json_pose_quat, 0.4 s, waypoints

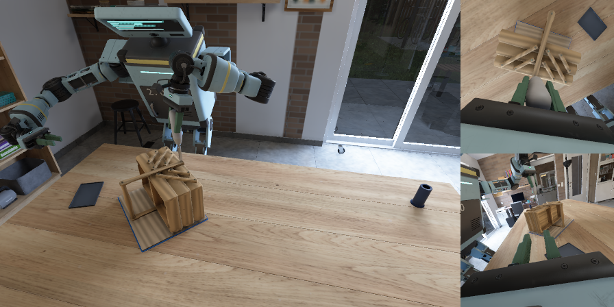R 498 -326 959, 1 100 -3, 100 -1 0, 26. L 509 218 1085, 19 -16 -97, -65 -76 0, 33. Base. Camera 1211 565 1468, -82 -18 -54, -21 98 0
{"right": {"position": [0.498, -0.326, 0.959], "rotation": [0.491, -0.509, -0.506, -0.495], "gripper": 0.026}, "left": {"position": [0.509, 0.218, 1.085], "rotation": [0.042, 0.931, -0.344, 0.115], "gripper": 0.033}, "base": [0.000, 0.000, 0.000]}

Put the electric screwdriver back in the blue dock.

{"right": {"rotation": [0.490, -0.508, -0.506, -0.496]}, "left": {"position": [0.508, 0.217, 1.118], "rotation": [0.042, 0.931, -0.344, 0.116], "gripper": 0.000}}
